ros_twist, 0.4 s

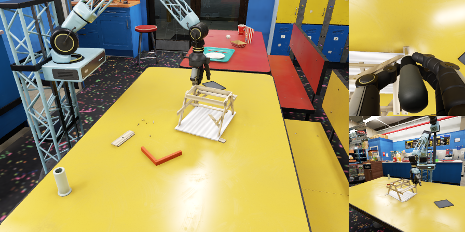R 755 76 153, 1 4 -100, 32 95 4, 23, tips 0 -21 175, 30 19 177, 0 25 178, -30 95 176. Base. Camera 825 -1326 729, -12 86 -49, 99 14 -1

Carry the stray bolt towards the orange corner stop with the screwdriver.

twist: {linear: {x: 0.001, y: 0.000, z: -0.001}, angular: {x: 0.00, y: 0.00, z: 0.00}}
gripper: {position: 0.009}
thumb: {thumb_x: 0.000, thumb_y: 0.000, thumb_z: 0.000}
index: {index_x: 0.000, index_y: 0.000, index_z: 0.000}
middle: {middle_x: 0.000, middle_y: 0.000, middle_z: 0.000}
ring: {ring_x: 0.000, ring_y: 0.000, ring_z: 0.000}
cmd_vel: {linear: {x: 0.000, y: 0.000}, angular: {z: 0.000}}
